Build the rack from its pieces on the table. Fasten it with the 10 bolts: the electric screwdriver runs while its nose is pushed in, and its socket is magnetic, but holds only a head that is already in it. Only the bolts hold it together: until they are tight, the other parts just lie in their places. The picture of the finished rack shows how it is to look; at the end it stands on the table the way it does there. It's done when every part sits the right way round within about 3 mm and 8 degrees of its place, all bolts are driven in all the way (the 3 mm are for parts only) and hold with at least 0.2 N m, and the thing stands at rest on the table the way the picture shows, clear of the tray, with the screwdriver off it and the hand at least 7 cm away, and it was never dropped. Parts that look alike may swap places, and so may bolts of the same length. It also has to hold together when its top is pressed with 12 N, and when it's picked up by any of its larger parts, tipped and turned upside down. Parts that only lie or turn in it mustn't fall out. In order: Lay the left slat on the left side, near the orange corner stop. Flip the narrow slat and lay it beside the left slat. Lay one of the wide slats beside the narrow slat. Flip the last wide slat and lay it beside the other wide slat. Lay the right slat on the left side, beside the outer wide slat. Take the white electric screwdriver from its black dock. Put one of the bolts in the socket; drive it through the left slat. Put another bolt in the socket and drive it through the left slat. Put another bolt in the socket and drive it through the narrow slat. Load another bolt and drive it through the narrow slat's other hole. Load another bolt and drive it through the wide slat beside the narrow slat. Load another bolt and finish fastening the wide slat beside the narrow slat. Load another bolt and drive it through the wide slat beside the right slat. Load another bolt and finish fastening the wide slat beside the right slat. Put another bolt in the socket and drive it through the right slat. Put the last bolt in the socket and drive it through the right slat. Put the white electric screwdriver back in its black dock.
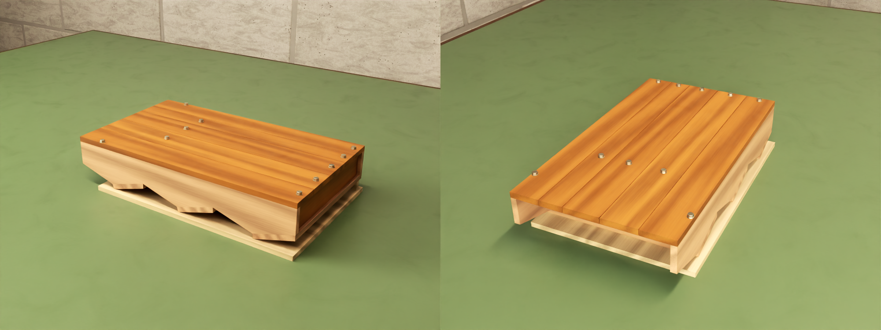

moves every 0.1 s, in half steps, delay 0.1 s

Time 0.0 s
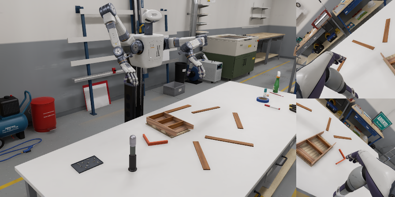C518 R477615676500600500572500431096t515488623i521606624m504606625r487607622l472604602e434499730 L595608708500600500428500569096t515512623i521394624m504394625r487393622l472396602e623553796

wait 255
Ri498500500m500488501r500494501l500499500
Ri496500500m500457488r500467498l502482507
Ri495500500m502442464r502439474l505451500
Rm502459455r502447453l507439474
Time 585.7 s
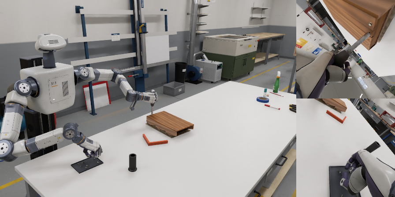C518 R430692560504599509599494515001t517535606i518558608m506543574r490540566l479539559e327666534 L524652706551508586416482552000t535436603i520461567m506463567r491469565l478471564e445621748

hold
hold
L502510499
Ll499488484
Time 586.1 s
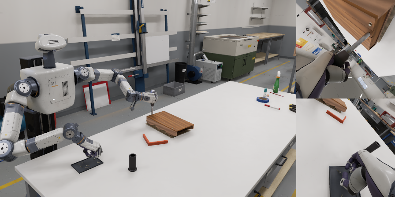C518 R430692560504599509599494515001t517535606i518558608m506543574r490540566l479539559e327666533 L524652706551508586416482552000t535436603i520461567m506463567r491469565l478471564e445621748

hold
L500510500
hold
hold
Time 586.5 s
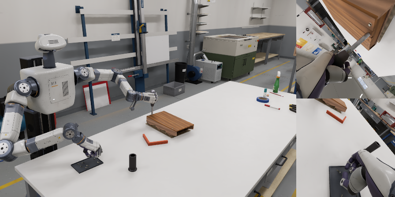C518 R430692560504599509599494515001t517535606i518558608m506543574r490540566l479539559e327666533 L524653706551508586416482552000t535436603i520461567m506463567r491469565l479471564e445621748

L502510499
hold
hold
Lm500492494
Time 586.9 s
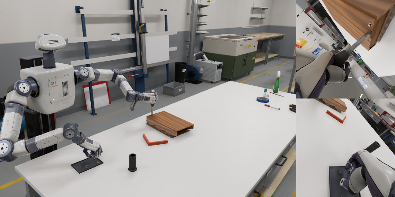C518 R430692560504599509599494515001t517535606i518558608m506543574r490540566l479539559e327666533 L524653706551508586416482552000t535436603i520461567m506463567r491469565l479471564e445621748

Li500494491
L500510500r499490489
hold
hold
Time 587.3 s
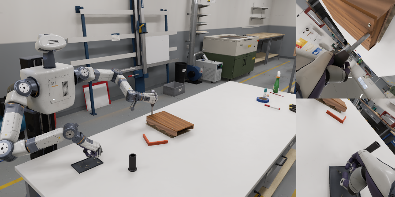C518 R430692560504599509599494515001t517535606i518558608m506543574r490540566l479539559e327666533 L524653706551508586416482552000t535436603i520461567m506463567r491469565l478471564e445621748

Lm500493493
L502510499
hold
L502510501
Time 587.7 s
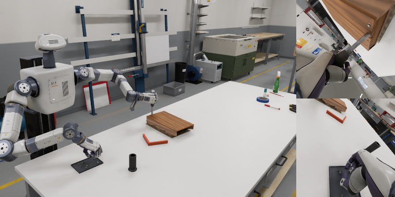C518 R430692560504599509599494515001t517535606i518558608m506543574r490540566l479539559e327666533 L524653706551508586416482552000t535436603i520461567m506463567r491469565l478471564e445621748

hold
Li500494492
hold
hold
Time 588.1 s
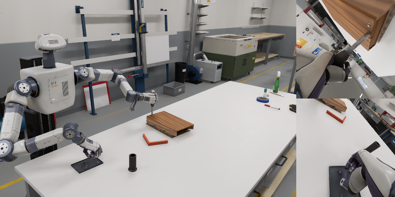C518 R430692560504599509599494515001t517535606i518558608m506543574r490540566l479539559e327666533 L524653706551508586416482552000t535436603i520461567m506463567r491469565l479471564e445621748

Lm499492493
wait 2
Lr499489490
hold
Li501494492
L500506500502496499500
L496502501502492499500
L494496502502490499500
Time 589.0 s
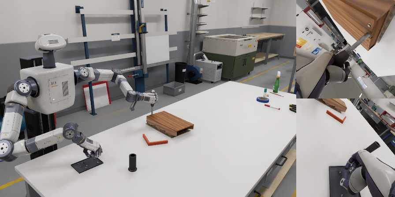C518 R430692560504599509599494515001t517535606i518558608m506543574r490540566l479539559e327666533 L524653706550509586416482551000t535436603i520461567m505463567r491469565l478471564e445621748

L496492499
L498490499
L498490501500500500500m500493493
L499488502
